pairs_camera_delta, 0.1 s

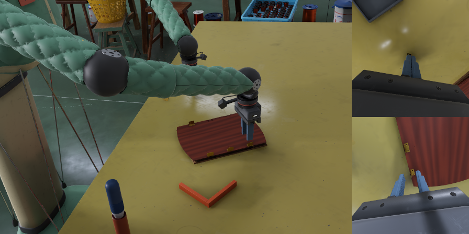R 250 59 1403, 9 84 53, -27 -49 83, 30. L 79 -118 1796, 14 89 44, 48 33 -81, 0. Camera 1655, -9 -84 -54

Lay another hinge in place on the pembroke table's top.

R: position x=+0 y=+0 z=+0 rotation rx=+0.1 ry=+0.0 rz=+0.0 | L: position x=+0 y=-8 z=-10 rotation rx=-0.3 ry=-2.1 rz=-1.3
